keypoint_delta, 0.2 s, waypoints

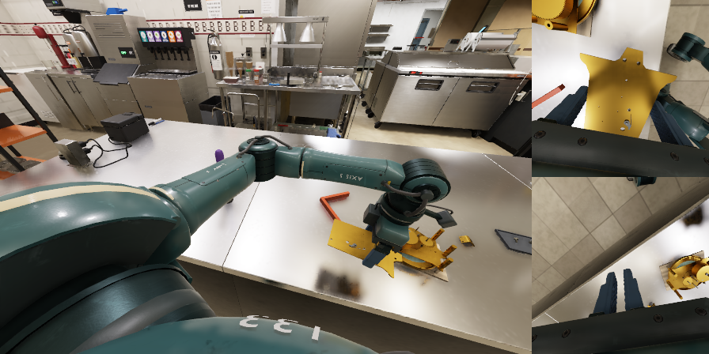R 521 262 27, 0 100 0, -79 0 61, 11. L 257 400 242, -5 100 3, -46 0 -89, 90. Base. Head 38 38. Camera 527, 0 62 79, 100 0 0

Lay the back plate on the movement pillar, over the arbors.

R500500500 L500499500504500509494500490 B502495500
